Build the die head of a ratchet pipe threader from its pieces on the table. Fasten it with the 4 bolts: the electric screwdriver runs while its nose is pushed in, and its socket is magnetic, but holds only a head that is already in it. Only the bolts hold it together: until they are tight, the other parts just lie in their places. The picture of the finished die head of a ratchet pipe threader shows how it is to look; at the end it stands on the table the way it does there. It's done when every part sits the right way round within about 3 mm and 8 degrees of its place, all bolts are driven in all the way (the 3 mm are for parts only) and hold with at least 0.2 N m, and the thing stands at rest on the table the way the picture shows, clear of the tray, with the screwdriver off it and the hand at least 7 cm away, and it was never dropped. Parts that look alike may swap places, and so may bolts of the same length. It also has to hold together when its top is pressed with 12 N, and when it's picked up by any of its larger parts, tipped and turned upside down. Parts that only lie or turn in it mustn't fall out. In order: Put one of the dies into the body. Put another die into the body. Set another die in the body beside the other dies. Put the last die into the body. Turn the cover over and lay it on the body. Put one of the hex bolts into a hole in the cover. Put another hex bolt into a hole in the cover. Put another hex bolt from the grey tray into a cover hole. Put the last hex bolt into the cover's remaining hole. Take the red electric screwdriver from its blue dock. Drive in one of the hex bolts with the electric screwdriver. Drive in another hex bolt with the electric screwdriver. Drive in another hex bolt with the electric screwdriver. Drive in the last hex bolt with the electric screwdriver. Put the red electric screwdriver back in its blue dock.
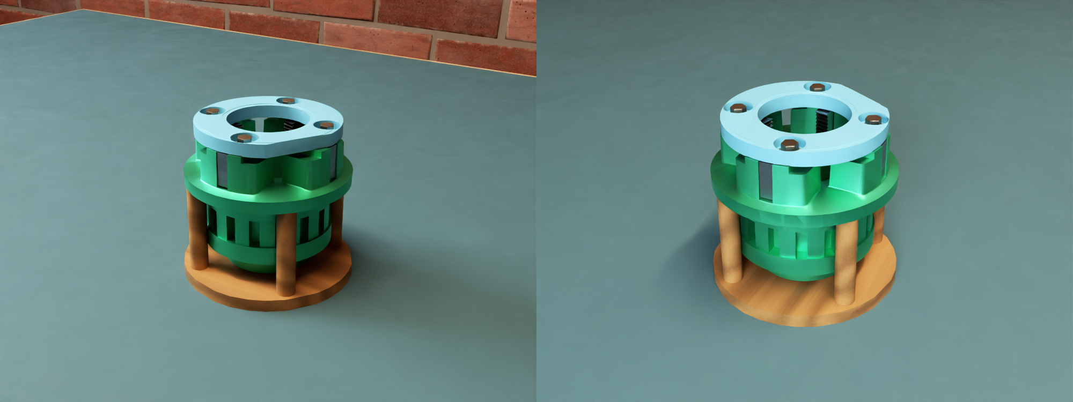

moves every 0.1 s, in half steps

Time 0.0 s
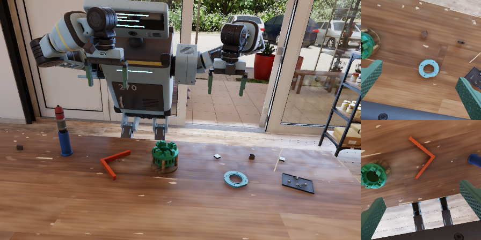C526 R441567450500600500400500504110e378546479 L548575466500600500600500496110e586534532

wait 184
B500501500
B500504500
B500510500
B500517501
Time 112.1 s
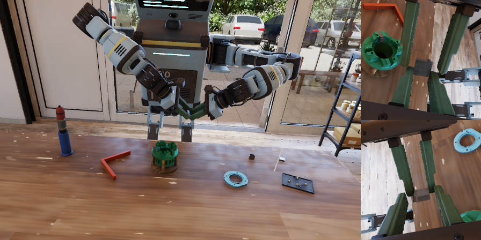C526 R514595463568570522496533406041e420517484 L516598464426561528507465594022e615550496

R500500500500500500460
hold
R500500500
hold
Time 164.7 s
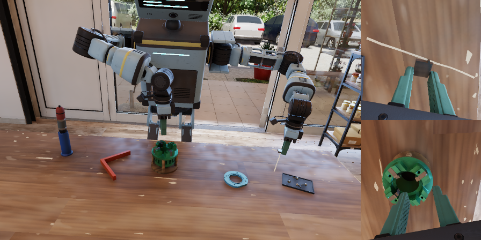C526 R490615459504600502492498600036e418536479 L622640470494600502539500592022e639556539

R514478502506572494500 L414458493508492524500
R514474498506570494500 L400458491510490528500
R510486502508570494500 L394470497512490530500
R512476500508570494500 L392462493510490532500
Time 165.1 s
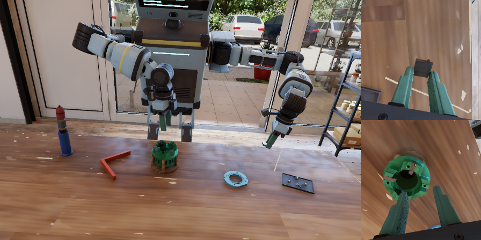C526 R493611459509600504537493593036e418532479 L604633469476597507533501594022e638555535

R514476502510570494500 L392462495512490532500
R514478502510570494500 L394462495512492530500
R514478502512572494500 L392462493512492530500
R512478500514570496500 L392460493514490532500
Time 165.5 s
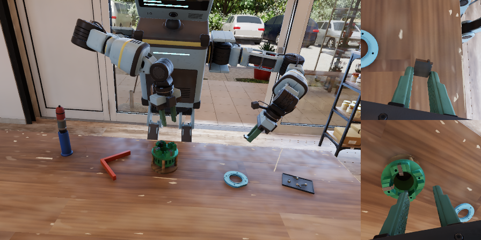C526 R496605460516599506582483555036e417529480 L578624468452587513525499597022e636557529

R514476500514570496500 L394460493514490530500e486502462
R514476502514570496500e502478506 L396460493514492530500
R512478502516568496504 L396458493514492530500
R512476500518568496500 L396458491514492530500
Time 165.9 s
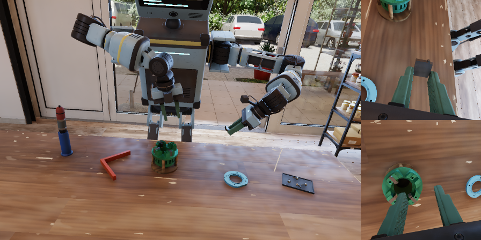C526 R498600460521597507597478512040e417525482 L558616466436574518521495598022e632557520

R512480502520570498500 L394462493516492530500
R514476500520570498500 L394458493516492530500
R514478500520566498500e506474508 L398458493516494530500
R512478502520566498500 L398458493516494530500
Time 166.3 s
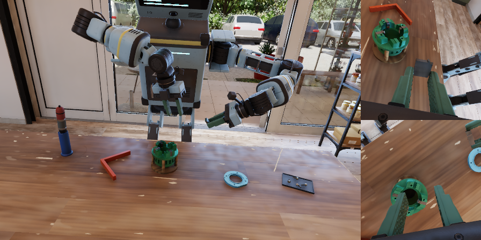C526 R501596460527596509589479460040e418521483 L535607465420556522518487598022e627561511

R512476500522568498500 L404460491516494528500
R512480502524568500500 L418468495514496522500
R514476500524566500500 L436472497510496518500
R514476502524566500500 L460482500506498512500
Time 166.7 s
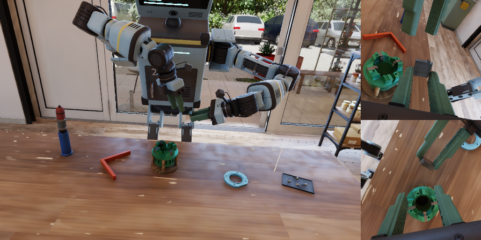C526 R504590460533594511553491415040e419516485 L516599464411538524517480596022e620565504

R514478502526566500500 L482494500504498506500
R514476500526566500500
R512478500528564500504
R514482502526560500500
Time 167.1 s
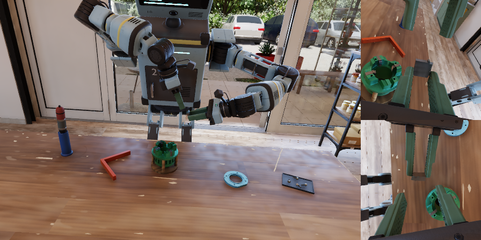C526 R507586460538592512507510401044e421511487 L515599463410536524517479596022e619566503

R514492502522552500497
R514504504516536500500
R512514504510520500500
R510512502506510500500
